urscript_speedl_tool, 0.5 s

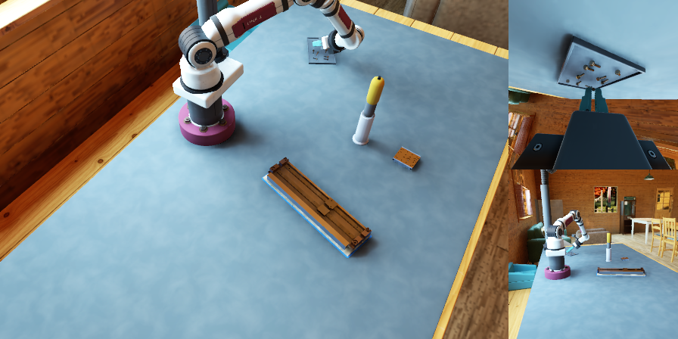R 227 917 1265, -30 62 73, -92 1 -38, 6. Camera 946, 0 80 61, 100 0 0

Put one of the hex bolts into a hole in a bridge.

speedl(in_tool([0.005, 0.008, -0.020, 0.00, 0.00, 0.00]), a=5)
rq_move(254)
